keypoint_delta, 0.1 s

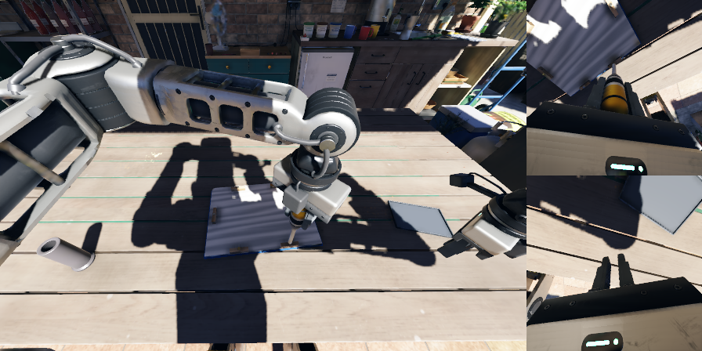R 403 385 143, 0 100 0, 87 0 49, 14. L 70 314 181, -1 100 0, 72 1 -70, 32. Base. Head 1 47. Camera 477, 0 73 68, 100 0 0

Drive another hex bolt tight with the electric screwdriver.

R500500500 L501502501493501509509501493 E500500
